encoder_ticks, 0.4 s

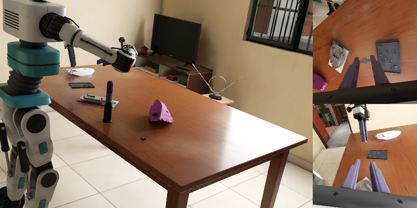R joints 60 48 -72 100 -54 50 -49, 440 -11 235, -6 90 -44, 96 -7 -29, 28. L joints 91 70 -106 100 114 -64 5, 429 281 153, -1 -45 -89, 28 86 -44, 31. Torso joints 404. Base. Camera -737 -1732 726, 65 68 -32, 74 -66 12
2732,2591,1226,3183,1436,2612,1487,28,3079,2847,841,3190,3340,1324,2102,31,404,0,0,2048

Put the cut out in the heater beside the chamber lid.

2626,2566,1256,3169,1523,2515,1490,28,2940,2805,909,3105,3649,1397,2072,21,409,0,0,2048
